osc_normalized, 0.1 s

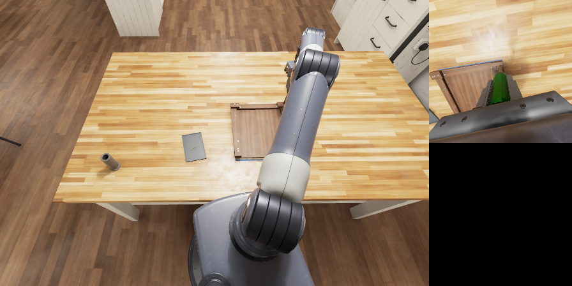R 617 -368 926, -1 0 -100, -6 -100 0, 30. Base. Camera 7 138 1581, 50 -11 -86, -22 -98 0

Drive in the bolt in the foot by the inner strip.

[0.000, 0.000, -0.004, 0.000, 0.000, 0.000, 1.00, 0.000, 0.000, 0.000]
